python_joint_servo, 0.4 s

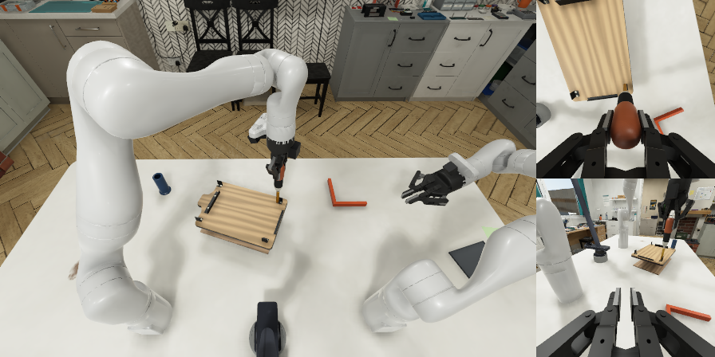R joints -70 67 -46 82 -8 103 132, 345 -446 968, -31 92 -23, 95 32 0, 13. L joints 51 28 7 77 -4 74 -106, 408 -40 1024, 0 -1 -100, 89 -45 1, 34. Camera -84 -1 1581, 63 -1 -77, -1 -100 0
right.servo_j([-1.223, 1.163, -0.807, 1.438, -0.140, 1.804, 2.307])
right.gripper.move(0.013)
left.servo_j([0.882, 0.494, 0.120, 1.347, -0.066, 1.290, -1.857])
left.gripper.move(0.034)

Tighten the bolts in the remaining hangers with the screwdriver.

left.servo_j([0.883, 0.499, 0.119, 1.370, -0.066, 1.261, -1.857])
left.gripper.move(0.000)
